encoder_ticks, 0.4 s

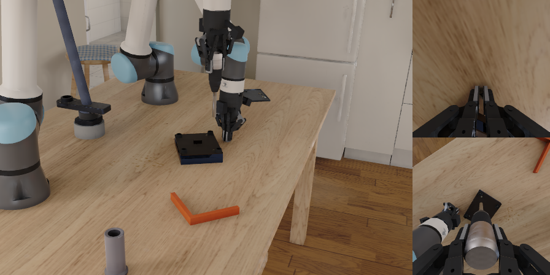R joints 32 7 90 97 90 60, 444 -19 299, 0 0 -100, -46 -89 0, 37. L joints 19 16 125 140 86 -95, 444 128 26, -4 -5 -100, 91 -41 -1, 6. Camera 890 -1310 658, -31 86 -39, 94 35 2
2416,2125,3071,3147,3073,2729,37,2265,2229,3472,3644,3027,966,6

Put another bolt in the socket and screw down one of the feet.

2416,2124,3069,3146,3073,2728,28,2259,2231,3469,3642,3027,960,11
